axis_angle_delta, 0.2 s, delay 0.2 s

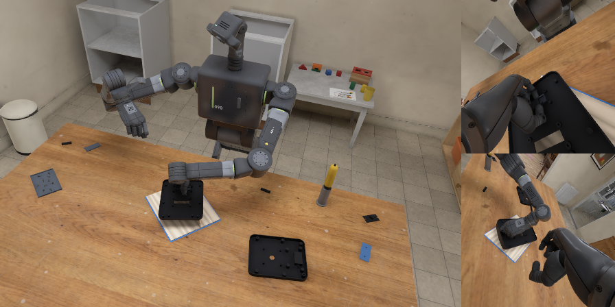R 379 -271 293, 0 0 -100, 50 86 0, 15, tips 17 26 107, 17 69 108, 6 43 74, -10 40 66, -21 39 60. L 376 -87 52, 1 1 -100, 95 30 1, 6, tips 18 -32 106, 19 -61 108, 7 -45 63, -10 -43 56, -22 -42 51. Base. Camera 1321 307 1126, -75 -17 -65, -28 96 7

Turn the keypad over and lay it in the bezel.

right gripper: 1.5; thumb: 0.0 0.0 0.0; index: 0.0 0.0 0.0; middle: 0.0 0.0 0.0; ring: 0.0 0.0 0.0; little: 0.0 0.0 0.0
left position: 0.0 0.0 0.0; gripper: 0.8; thumb: 0.0 0.2 0.0; index: 0.0 -0.2 0.0; middle: 0.0 0.0 0.0; ring: 0.0 0.0 0.0; little: 0.1 0.0 0.1
base: 0.0 0.0 0.0
